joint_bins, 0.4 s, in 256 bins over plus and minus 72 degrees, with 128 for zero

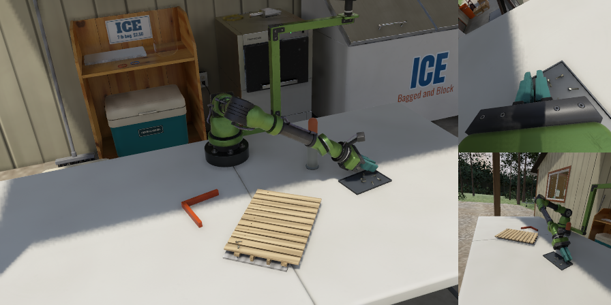R joints 9 69 61 110 14 -4 103, 321 425 792, 3 84 -55, 98 -14 -15, 11. Camera 1477 -346 1622, -85 20 -49, 27 96 -8

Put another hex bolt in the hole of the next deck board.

128 131 127 127 127 127 127 30
